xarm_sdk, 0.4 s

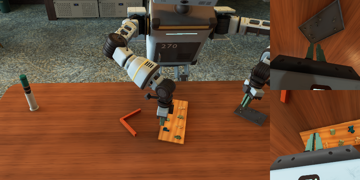R 569 -132 59, 0 0 -100, -97 26 0, 6. L 458 315 69, 4 -16 -99, 100 5 3, 11. Base. Camera 1353 -278 893, -78 1 -63, 2 100 0
right.set_servo_cartesian([569.2, -131.7, 58.6, -179.7, 0.0, -105.0])
right.set_gripper_position(48)
left.set_servo_cartesian([458.2, 314.9, 68.6, 178.1, 9.4, 92.3])
left.set_gripper_position(83)
base.move(0.0, 0.0, 0.0)

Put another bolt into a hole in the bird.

right.set_servo_cartesian([569.3, -131.7, 58.5, -179.7, 0.0, -105.0])
right.set_gripper_position(1)
left.set_servo_cartesian([455.3, 351.2, 63.7, 180.1, 5.7, 116.5])
left.set_gripper_position(78)
